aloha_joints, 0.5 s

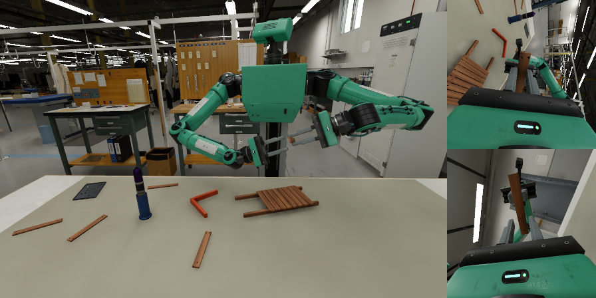R joints 53 30 -79 95 20 36 -68, 545 82 259, 5 92 39, 34 35 -87, 32. L joints 63 52 -63 101 130 -54 8, 589 119 292, 0 -93 -38, -34 -36 87, 19. Torso joints 641. Base. Camera 1326 106 515, -90 -29 -33, -30 95 -4
[1.095, 0.902, -1.101, 1.755, 2.269, -0.940, 0.140, 0.18, 0.918, 0.523, -1.382, 1.666, 0.346, 0.635, -1.185, 0.29, 0.641, 0.000, 0.000, 0.000]

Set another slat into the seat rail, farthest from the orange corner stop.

[1.095, 0.902, -1.101, 1.756, 2.269, -0.940, 0.141, 0.00, 0.922, 0.470, -1.367, 1.657, 0.343, 0.594, -1.190, 0.29, 0.641, 0.000, 0.000, 0.000]
